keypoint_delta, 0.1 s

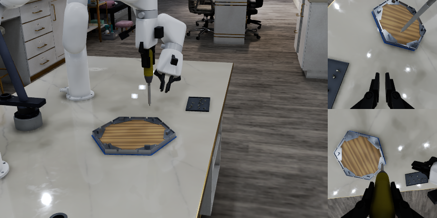R -62 369 1321, 0 100 0, 35 0 93, 34. L -3 525 1470, -22 81 -55, -95 -29 -6, 12. Camera 620, -1 39 92, 100 2 0

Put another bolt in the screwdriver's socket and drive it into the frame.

R524514484516500530483500469 L541482476506530550494528563
